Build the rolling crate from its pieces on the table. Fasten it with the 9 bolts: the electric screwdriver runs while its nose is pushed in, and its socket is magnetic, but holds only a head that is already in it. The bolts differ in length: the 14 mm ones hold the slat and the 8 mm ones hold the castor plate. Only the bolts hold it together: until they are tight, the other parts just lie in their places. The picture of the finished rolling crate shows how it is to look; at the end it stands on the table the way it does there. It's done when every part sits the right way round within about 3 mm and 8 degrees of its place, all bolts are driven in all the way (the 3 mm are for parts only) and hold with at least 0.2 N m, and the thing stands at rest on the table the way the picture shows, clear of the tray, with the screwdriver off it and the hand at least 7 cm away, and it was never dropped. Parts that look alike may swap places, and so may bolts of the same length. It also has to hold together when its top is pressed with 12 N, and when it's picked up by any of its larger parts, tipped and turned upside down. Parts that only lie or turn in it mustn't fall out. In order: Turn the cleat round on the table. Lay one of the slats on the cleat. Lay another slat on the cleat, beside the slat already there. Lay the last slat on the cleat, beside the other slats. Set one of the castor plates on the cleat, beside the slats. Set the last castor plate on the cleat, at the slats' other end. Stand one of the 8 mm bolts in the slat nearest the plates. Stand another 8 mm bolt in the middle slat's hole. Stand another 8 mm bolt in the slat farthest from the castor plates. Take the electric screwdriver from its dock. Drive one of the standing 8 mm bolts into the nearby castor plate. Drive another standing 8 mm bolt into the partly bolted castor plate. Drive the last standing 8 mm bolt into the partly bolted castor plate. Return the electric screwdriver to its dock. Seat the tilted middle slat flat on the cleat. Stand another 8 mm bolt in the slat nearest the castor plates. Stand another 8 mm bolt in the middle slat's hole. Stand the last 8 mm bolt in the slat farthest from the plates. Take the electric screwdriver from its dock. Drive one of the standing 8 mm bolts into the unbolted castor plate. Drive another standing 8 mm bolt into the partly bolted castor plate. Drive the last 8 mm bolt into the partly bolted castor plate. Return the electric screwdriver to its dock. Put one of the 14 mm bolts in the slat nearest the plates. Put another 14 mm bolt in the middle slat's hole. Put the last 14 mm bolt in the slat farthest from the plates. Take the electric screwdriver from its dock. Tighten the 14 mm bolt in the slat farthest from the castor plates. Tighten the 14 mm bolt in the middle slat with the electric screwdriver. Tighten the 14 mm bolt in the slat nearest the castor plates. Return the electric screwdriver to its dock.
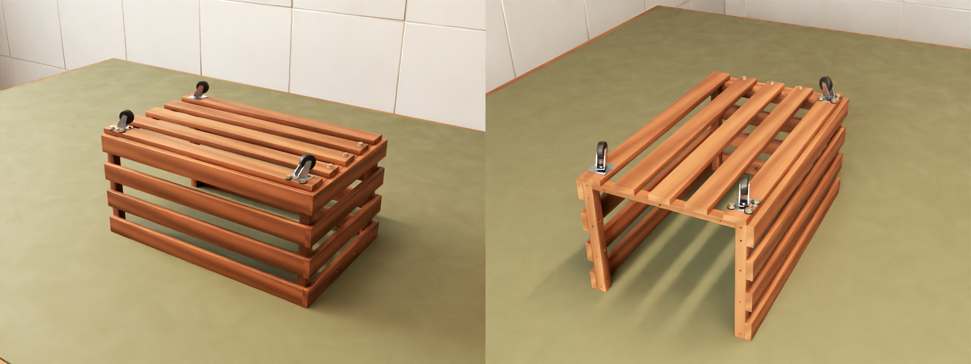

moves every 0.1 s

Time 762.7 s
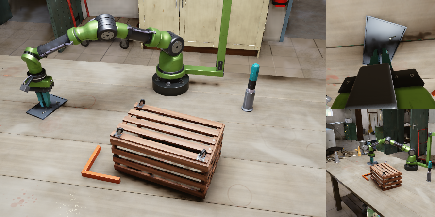C538 R372697513500600501600500494011e444613517

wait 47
R500500500500499500506
R500500500500496500500
R499499499500492500500
R499498499500486500500
R499498499500481500500
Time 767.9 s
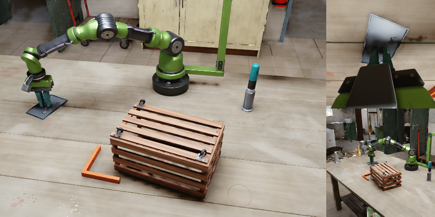C538 R371697513500600501600500504016e444613517

R499499499500477500500
R498499499500473500500
R498499498500472500500
R498500498500472500500
R497501498501472500500
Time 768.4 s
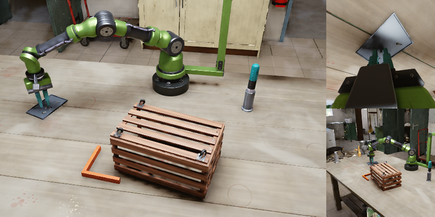C538 R370696512500600501584500555017e443612520

R497500498500471500500
R498501498500471500500
R498501498500472500500
R498501498500475500500
R499501499500478500500
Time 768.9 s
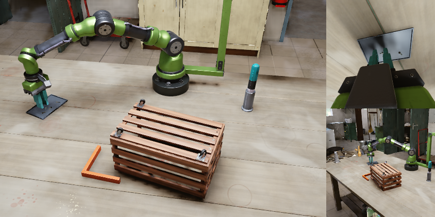C538 R369697511499600501544500590017e441612523

R499501499500481500500
R499501499500486500500
R500502499500491500500
R500501500500495500500
hold
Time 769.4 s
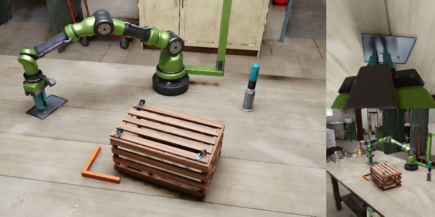C538 R369697510499600501521499598017e440613525

R500500500
hold
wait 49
R500502500
R500504500
R501505500
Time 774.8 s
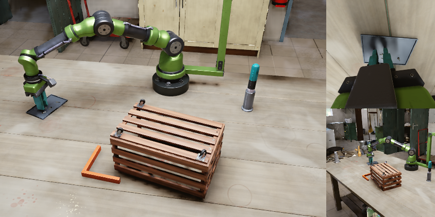C538 R369699510499600501521499598017e440613525

R501505500
R500505500
R499504500
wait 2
R500500500500500500496
hold
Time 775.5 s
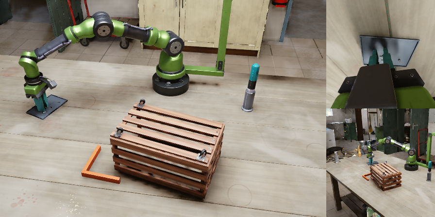C538 R369700510500600501521499598017e440614524

hold
hold
R500500500500499500497
hold
R500499500500500500497
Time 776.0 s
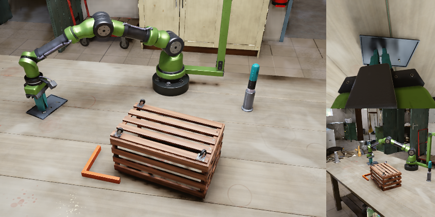C538 R369701510500600501520499598011e440614525

hold
R500500500
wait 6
R500499500
R500497500
R499495500
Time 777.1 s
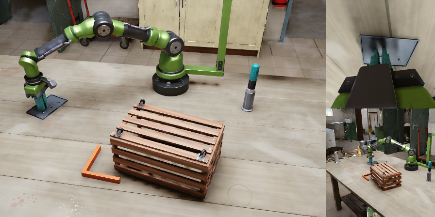C538 R369700510500600501521499598011e440614525

R497493502
R495495503
R496502502
R499507501
R500506500
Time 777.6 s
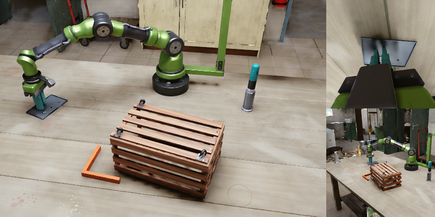C538 R367699511500600501521499598011e439615525

R500503500500500500506
hold
hold
hold
hold
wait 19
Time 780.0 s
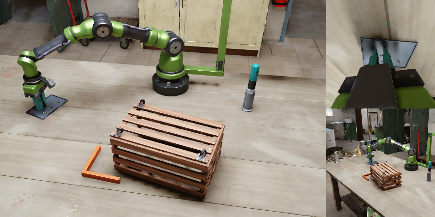C538 R367700511500600501521499598017e439615525

R500497500
R500494500
R500493500500504500500
R500496500500510500496
R501498500500515500500
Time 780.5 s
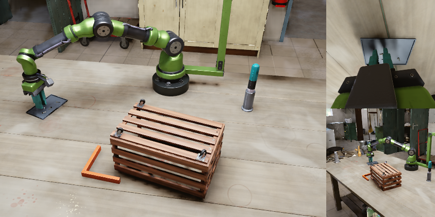C538 R367698511499600501531499595017e439614525

R501498500500519500500
R501498501500523500500
R501498502500525500500
R502499502500526500500
R502499501500526500500
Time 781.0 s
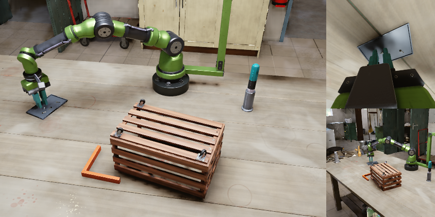C538 R368697512500600501566500575017e441614523

R502499502500526500500
R502500502500527500500
R502500501500527500500
R503500502500526500500
R502500502500526500500
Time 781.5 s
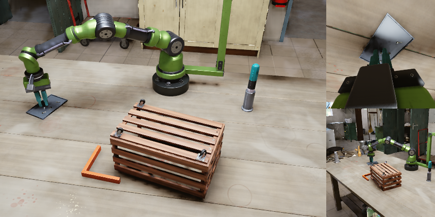C538 R369697513500600501596500528013e442614520

R501500501500526500503
R502501501500525500500
R503502501500523500500
R502502501500518500500
R500501501500514500496
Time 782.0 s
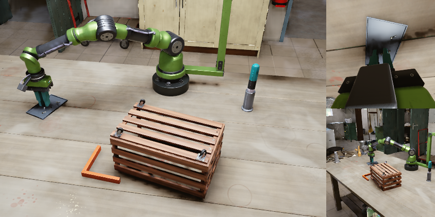C538 R370697514500600501599500486016e444614517

R500501500500510500500
R500501500500506500500
R500500500
hold
hold
R500500500
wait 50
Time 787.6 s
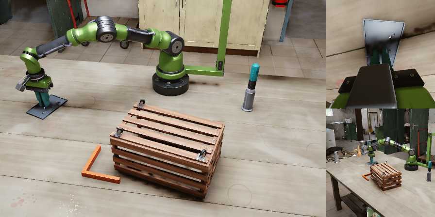C538 R370698514500600501598500478012e444615516

R501502500
R501505500
R501506500
R501506500
R500505500
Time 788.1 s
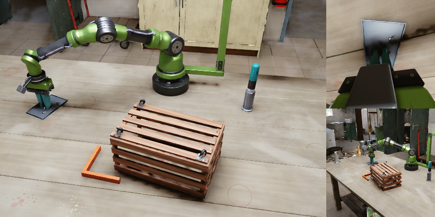C538 R371700514500600501598500478012e443616516

R500504500
hold
hold
R500501500500500500496
hold
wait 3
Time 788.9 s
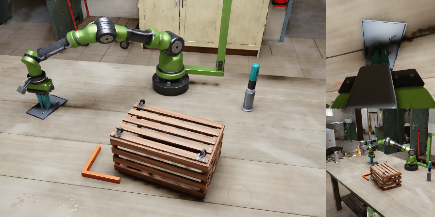C538 R371701514500600501598500478007e443616516

R500501500501500500497
hold
hold
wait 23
R500499500
R500496500
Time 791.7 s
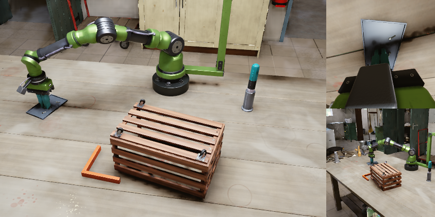C538 R371700514500600502598500478006e443616516

R501489500
R503482499500499501500
R507475496499496502500
R513470491499492504500
R521467487500488507500
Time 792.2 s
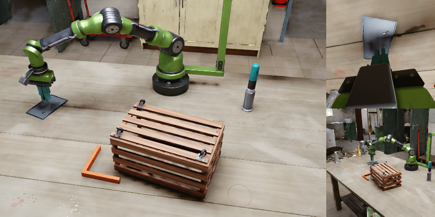C538 R375688511495600501599505487006e450607515

R528467484501486508500
R534469481501486508500
R538472479501486508500
R540475478502486507500
R540478477502486507500
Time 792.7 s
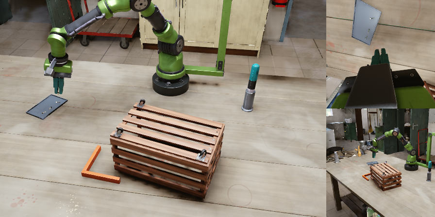C538 R396672500479598499597521515006e475586516

R540479477502487507500
R541480477503487507500
R542482477503487508500
R544483478503488508500
R544484478504488507500e526487529
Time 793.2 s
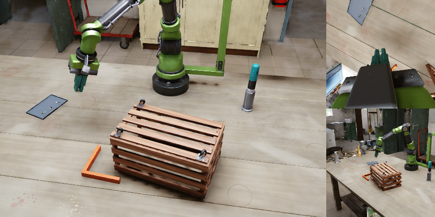C538 R417662489466594496587533537006e497575527

R543486477504488507500
R543487477504489507500
R544488477505489507500
R545488477505488508500
R546488477505488508500
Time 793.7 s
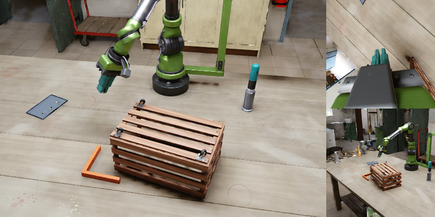C538 R444654475451587493567542560006e504571541

R545489478506489507500
R545490479506490507500
R546491478506489508500
R546493478507489508500
R545494478507490508500
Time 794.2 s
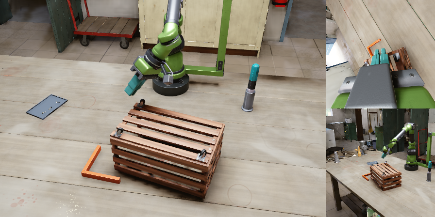C538 R470648463440579492547543577006e509571539

R544495477507490508500
R545495477507489508500
R545495477508490508500e522510480
R545495477508490509500
R544497478509490509500e523514478
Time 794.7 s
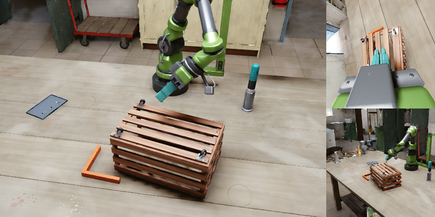C538 R495645451429569490523537590006e523576529

R546498479509490509500
R545499480509490509500e523519477
R546501480510490509500
R545502479511491510500e527528475
R545504479511491510500
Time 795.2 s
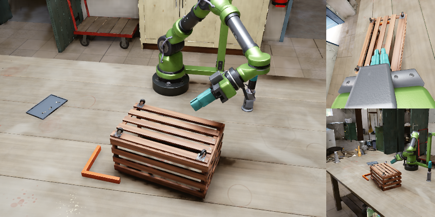C538 R521646439419557489501520598006e537589516

R541507479512491510500
R537511482512491510500
R529514487510493509500
R519517491508495507500
R508520494505496504500
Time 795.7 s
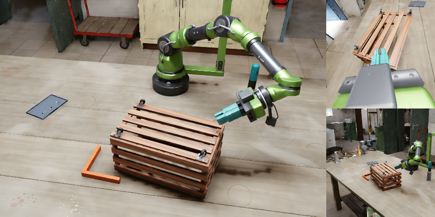C538 R537652432412546488488502599006e551609506

R500518496
R497512498
R497506499
hold
hold
hold
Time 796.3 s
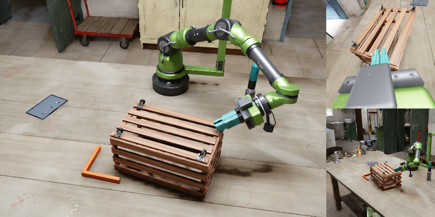C538 R536658431412545487486500599006e552611505

hold
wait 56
R500502500
R500504500
R499505501
R499504501
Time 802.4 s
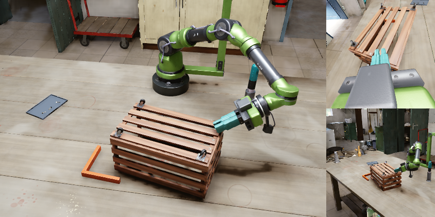C538 R536659432412545487486500599006e552611505

R500502500
hold
R500501499
hold
R499501500
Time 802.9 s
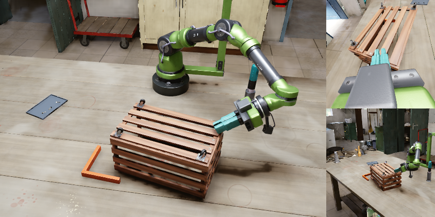C538 R536660431412545487486500599006e552612505

hold
R499501500
R499501500
R498501500
hold
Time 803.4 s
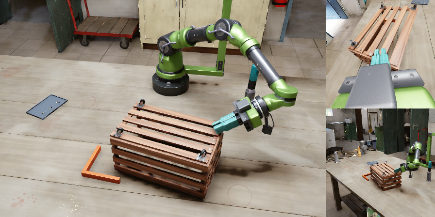C538 R535660431412545487485500599006e551611505

hold
R499501500
R500501500
hold
R500501500
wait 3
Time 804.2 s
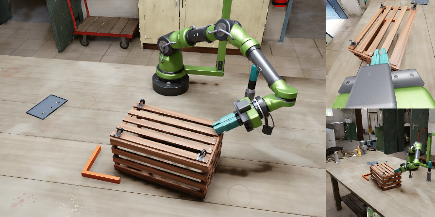C538 R535660431412545487486500599006e551612505

hold
hold
hold
hold
hold
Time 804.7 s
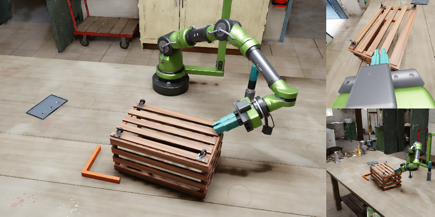C538 R536660431412545487486500599006e552612505

hold
hold
hold
hold
hold
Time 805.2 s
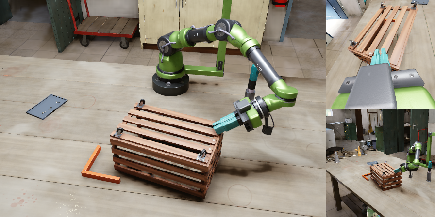C538 R536660431412545487486500599006e552612505

hold
hold
hold
hold
hold
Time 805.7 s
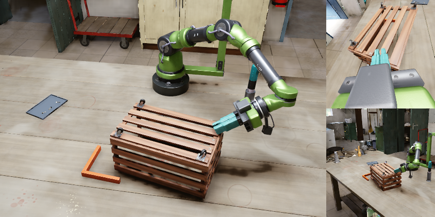C538 R536660431412545487486500599006e552612505

hold
hold
hold
hold
hold
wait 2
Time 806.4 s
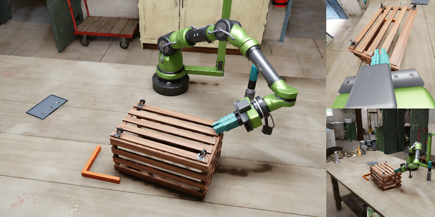C538 R536660431412545487486500599006e552612505

hold
hold
hold
hold
hold
hold
